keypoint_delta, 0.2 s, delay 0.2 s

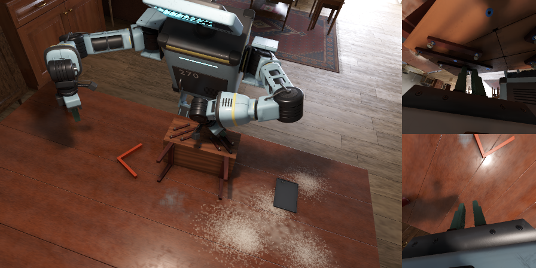R -406 783 791, 0 100 0, 51 1 -86, 18. L 170 852 823, 53 80 27, -50 4 86, 12. Base. Camera 1019, 7 73 69, 100 -9 0

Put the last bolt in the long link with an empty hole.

R500500500 L506474500495504501507498490 B500500500
